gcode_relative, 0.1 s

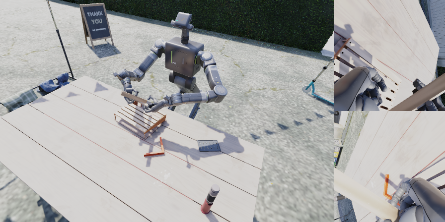R 613 12 257, 0 100 -1, 66 -1 -75, 12, tips 16 28 107, 18 65 107, 6 45 63, -10 43 56, -22 42 51. L 574 56 223, 0 -100 0, -66 0 75, 27, tips 16 -17 107, 17 -76 108, 6 -44 74, -10 -40 66, -21 -39 60. Base. Camera 1281 682 948, -64 -41 -65, -57 82 5

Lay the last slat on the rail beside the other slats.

T1 G91 G1 X0.0 Y0.0 Z0.0 A0.0 B0.0 C0.0 S0.0
T2 G91 G1 X0.2 Y-7.9 Z-0.1 A-0.3 B0.1 C0.1 S27.3
